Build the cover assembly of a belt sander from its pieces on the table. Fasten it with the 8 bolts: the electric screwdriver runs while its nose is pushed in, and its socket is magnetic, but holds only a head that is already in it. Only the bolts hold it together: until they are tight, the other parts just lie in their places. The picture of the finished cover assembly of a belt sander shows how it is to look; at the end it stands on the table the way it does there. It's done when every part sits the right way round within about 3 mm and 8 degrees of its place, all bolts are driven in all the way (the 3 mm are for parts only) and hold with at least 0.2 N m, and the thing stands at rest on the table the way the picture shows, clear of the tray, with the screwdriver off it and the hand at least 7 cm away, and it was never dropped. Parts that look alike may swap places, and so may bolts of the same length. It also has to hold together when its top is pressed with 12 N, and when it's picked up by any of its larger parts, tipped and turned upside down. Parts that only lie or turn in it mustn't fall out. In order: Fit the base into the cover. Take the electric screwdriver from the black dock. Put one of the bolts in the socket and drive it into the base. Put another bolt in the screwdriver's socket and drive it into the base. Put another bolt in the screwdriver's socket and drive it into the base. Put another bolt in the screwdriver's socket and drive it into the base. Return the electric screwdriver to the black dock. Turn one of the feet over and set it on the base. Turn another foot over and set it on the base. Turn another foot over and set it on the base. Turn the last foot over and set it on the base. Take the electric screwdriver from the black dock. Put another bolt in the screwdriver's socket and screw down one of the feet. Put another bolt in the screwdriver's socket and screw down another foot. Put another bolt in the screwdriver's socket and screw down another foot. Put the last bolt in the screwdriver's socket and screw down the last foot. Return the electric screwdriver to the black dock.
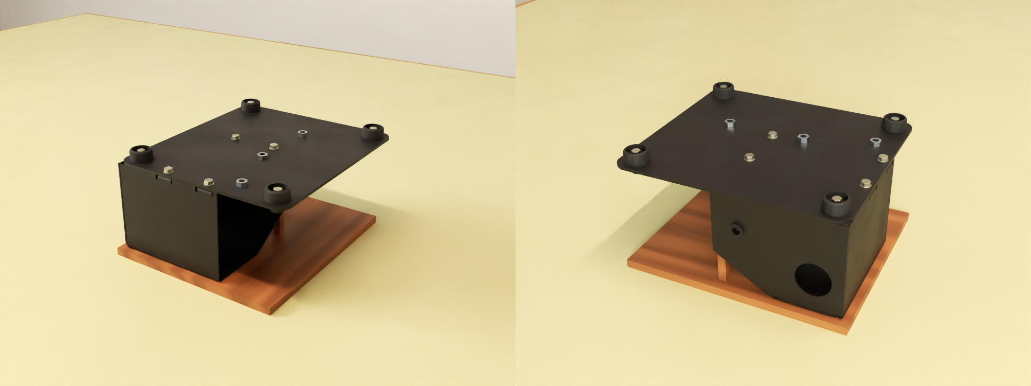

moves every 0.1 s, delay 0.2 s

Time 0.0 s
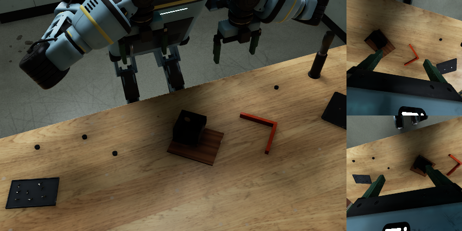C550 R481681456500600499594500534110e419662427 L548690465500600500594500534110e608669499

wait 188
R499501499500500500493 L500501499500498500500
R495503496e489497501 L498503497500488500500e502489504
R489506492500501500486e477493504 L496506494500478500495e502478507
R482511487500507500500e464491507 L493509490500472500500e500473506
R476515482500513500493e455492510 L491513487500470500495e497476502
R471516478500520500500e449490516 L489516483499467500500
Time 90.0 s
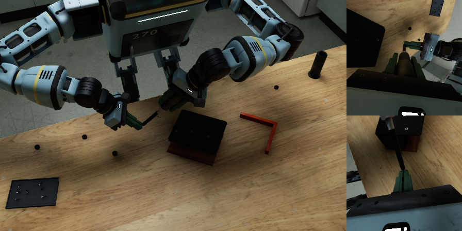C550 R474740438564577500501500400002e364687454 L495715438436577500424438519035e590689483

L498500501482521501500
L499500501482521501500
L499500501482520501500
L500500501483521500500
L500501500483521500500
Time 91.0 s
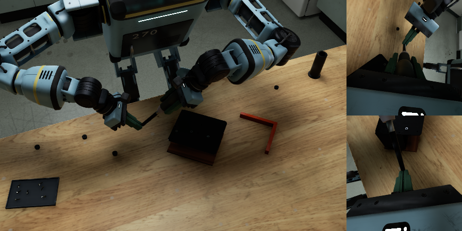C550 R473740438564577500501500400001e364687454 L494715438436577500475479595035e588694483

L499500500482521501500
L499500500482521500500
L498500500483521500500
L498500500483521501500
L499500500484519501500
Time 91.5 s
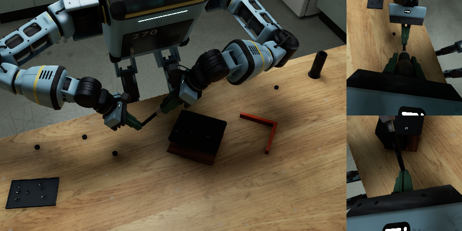C550 R473740438564577500500500400001e364687454 L494715438436577500511509599035e588696483

L499500501491511501500
L499500500497504501500
hold
hold
Le495510500
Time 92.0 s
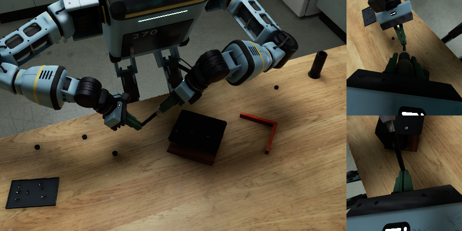C550 R473740438564577500500500400002e364687454 L494716438436577500539532586035e587697483

hold
hold
hold
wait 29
R501500500500500500514 L499499501
R501500500500500500510 L500499501
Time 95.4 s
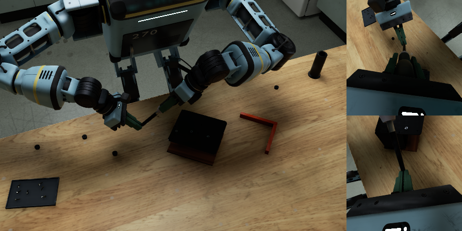C550 R473740438564577500500500400002e364687454 L494716438436577501540532586035e586699483

R498497500 L502497500
R492491499 L504495500
R482488494499500502500 L507492500502497497500
R471490485499499506500 L510490499506492493500
R464495476499499508500 L514488498509488489500
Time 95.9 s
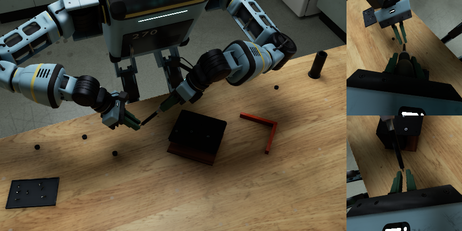C550 R471738437564577500500500400012e363686455 L495714438436577501539532586035e586699483

R461500471499499510500 L518487496511484486500
R459504468499498512500 L522484493512480484500
R458505466499498512500 L524482492511478483500
R458506465499499513500e500494500 L526482491510476482500
R458506465499499514500 L526482491509475481500
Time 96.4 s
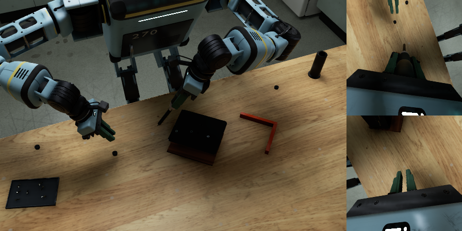C550 R450737423549587500503498400012e357682462 L504707435457590500516508598035e586686480

R458507465498498514500 L525484490507476481500
R458508465498498514500 L523489491505477482500e490470497
R459507465499498513500e507500490 L519494493502479485500e493471499
R459506465499498513500 L514502495501483488500
R459506464499499513500 L508507497500488492500
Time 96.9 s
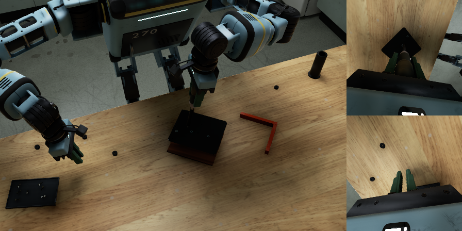C550 R427740405526597500507498400012e358681460 L518700430490600500471497596035e581667477

R460509465499499512500 L503508499500495496500
R461512467499498512500 L501506500
R466516471499498511500
R476519479499499508500
R488519489
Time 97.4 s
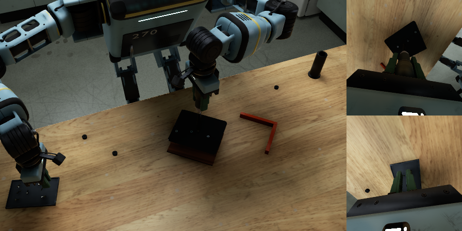C550 R404745387504600501510500401012e363682454 L521703429500600500458500591035e579663477

R496515497
hold
hold
R501500500
hold
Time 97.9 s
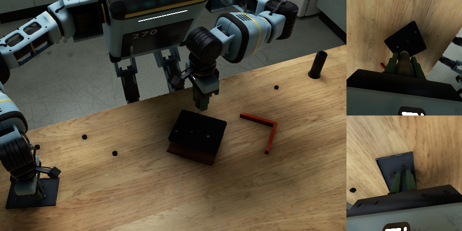C550 R399752383499600500511500401012e366684451 L521703429500600500458500591035e579664477

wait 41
R500501500
R500503500
R500504500500501500500
R500504500
R500505500500501500500
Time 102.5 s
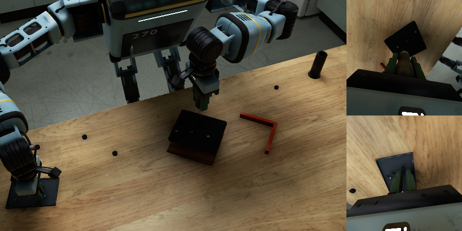C550 R399753383499600500511500401012e366684451 L521703429500600500458500591035e579664477

R500505500
R500504500
R500504500
R500504499
R500503499
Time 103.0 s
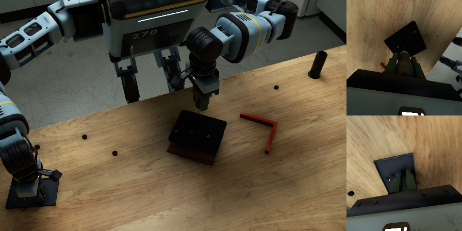C550 R399755383499600500509500400012e366685451 L521703429500600500458500591035e579664477

R500500500
hold
hold
hold
hold
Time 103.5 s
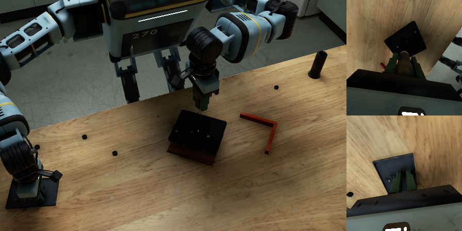C550 R399756382499600500509500400011e367685451 L521703429500600500458500591035e579664477

hold
R500500500500500500488
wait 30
L500500500
L500502500
L500503500
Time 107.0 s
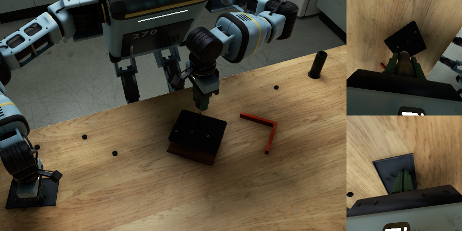C550 R399756382499600500509500400002e367685451 L521703429500600500458500591035e579664477

L500503500
L500503500
L500503500
L500502500
L500501500
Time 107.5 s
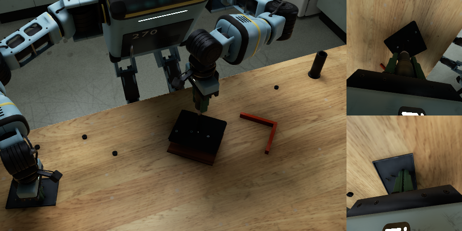C550 R399756382499600500509500400002e367685451 L521705429500600500458500591035e579665477

L500501500
L500502500
L500499500
hold
hold
hold
hold
hold
hold
L500500500
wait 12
L500500501
L501499502
hold
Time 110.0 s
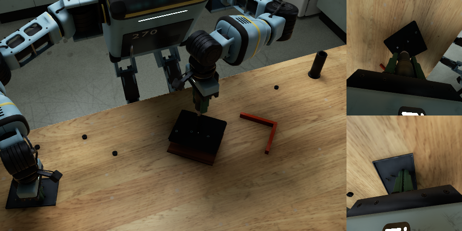C550 R399756382499600500509500400002e367685451 L521706429500600500458500591035e580665477

L500501500
hold
hold
L500502500
hold
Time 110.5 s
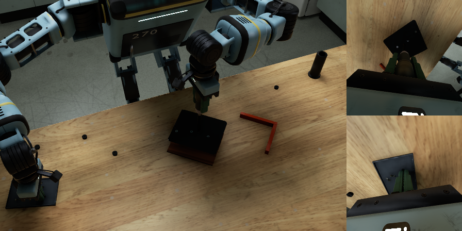C550 R399756382499600500509500400002e367685451 L521706429500600500458501591035e580665477

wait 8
L500500500
L499498500
L499499500
L500501500
hold
hold
hold
hold
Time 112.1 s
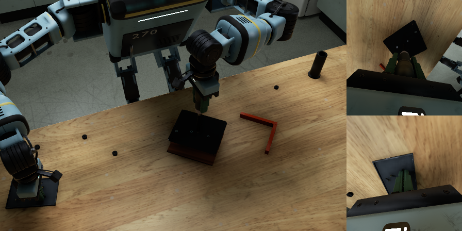C550 R399756382499600500509500400002e367685451 L521706430500600500458500591035e580665477

hold
hold
hold
hold
hold
hold
hold
hold
L500500500
L500499500
hold
L500501500
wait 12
L500500499
L500499499
hold
L500500500
L500501500
hold
hold
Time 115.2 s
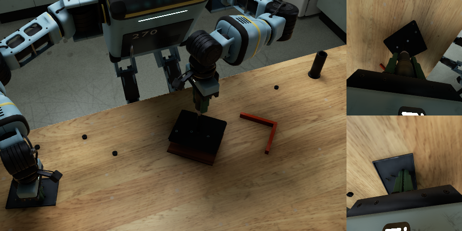C550 R399756382499600500509500400002e367685451 L521706429500600500458500591035e580665477

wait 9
L500500500
L500501500
L500501500
L500501500
L500502500
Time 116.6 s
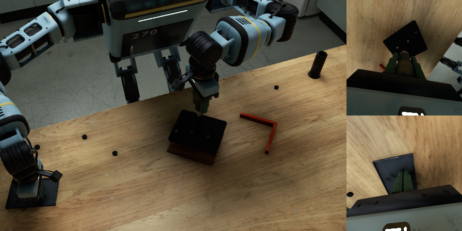C550 R399756382499600500509500400002e367685451 L521706429500600500458500591035e580666477

L500502500
L500502500
L500499500
hold
hold
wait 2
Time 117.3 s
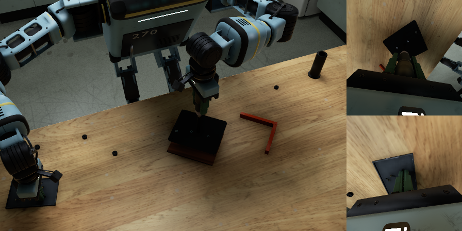C550 R399756382499600500509500400002e367685451 L521707429500600500458500591035e580666477

hold
hold
L500500500
L500501500
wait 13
L500503500
L500504500
hold
L500504500
hold
L500504500
hold
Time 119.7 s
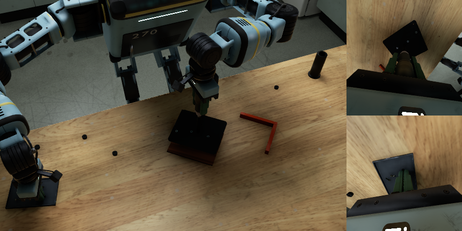C550 R399756382499600500509500400002e367685451 L521708429500600499458501591035e580666477

L500504500
L500505500
hold
hold
hold
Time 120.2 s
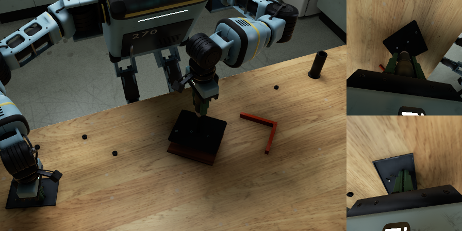C550 R399756382499600500509500400002e367685451 L521708429500600499458501591035e580667477

hold
L500505500
hold
hold
hold
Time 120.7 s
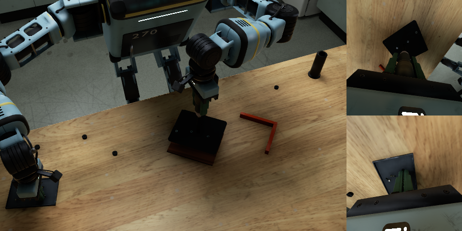C550 R399756383499600500509500400002e367685451 L521708429500600499458501591035e580667477

hold
hold
L500505500
hold
hold
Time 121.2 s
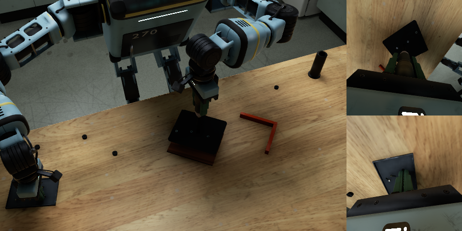C550 R399756382499600500509500400002e367685451 L521709429500600499458501591035e580667477

hold
hold
hold
L501504500
hold
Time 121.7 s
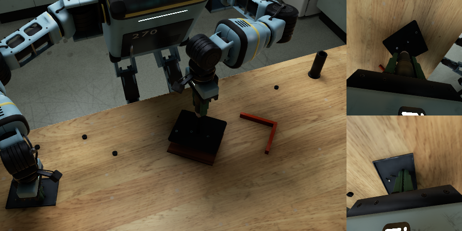C550 R399756383499600500509500400002e367685451 L521709429500600499458501591035e580667477

L501505500
hold
hold
hold
hold
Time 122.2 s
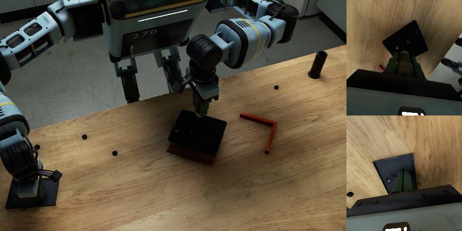C550 R399756383499600500509500400002e367685451 L521709429500600499458500591035e580667477

L500505500
hold
hold
hold
hold
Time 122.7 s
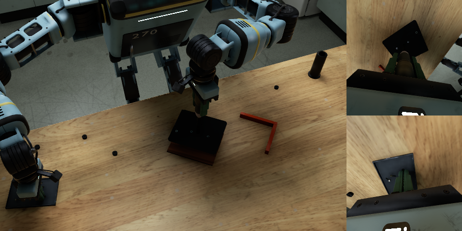C550 R399756383499600500509500400002e367685451 L521709429500600499458501591035e580667477

L501505500
hold
hold
hold
hold
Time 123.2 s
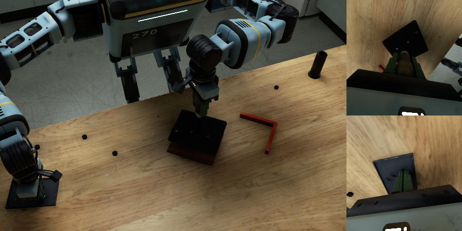C550 R399756383499600500509500400002e367685451 L521709429500600499458501591035e581667477

hold
hold
hold
Le498521497
hold
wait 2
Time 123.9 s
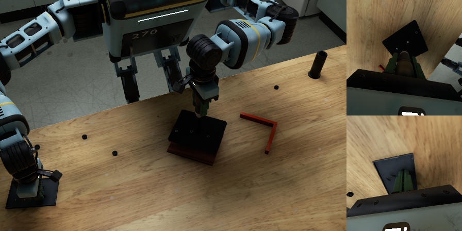C550 R399756383499600500509500400002e367685451 L521709429500600499458501591035e580670477

hold
hold
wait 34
R500496500 L500503500
R500488500 L500502500e500495501
R505480503500500499500 L500500500
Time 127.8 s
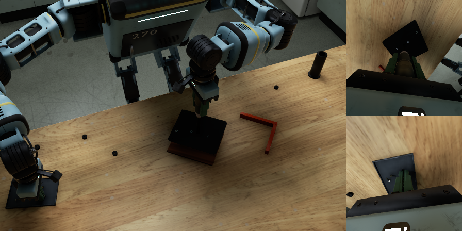C550 R399756383499600500509500400002e367685451 L521709429500600499458501591035e580672477

R514475510500500498500 L501499500500498500500e501491501
R523479520501501496500 L500500500500497500500
R531482527500501493500 L500499500500497500500
R537487531501501491500 L500498500500498499500
R539493532501501490500 L500497500
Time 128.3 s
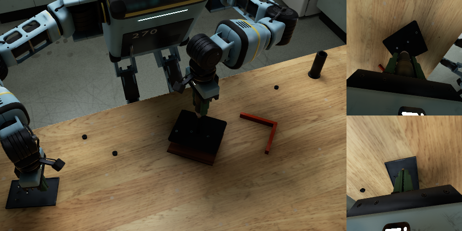C550 R405746387502600500509499400002e364682453 L521708429500600500456500590035e580669477

R540496532501501488500 L500493500e500493501
R540496534501502488500 L500489501e500488502
R540496534501502487500 L500488501500499500500e501487502
R541496532501502487500 L500490500500498502500e502488503
R540497533502501487500 L497492502501493505500
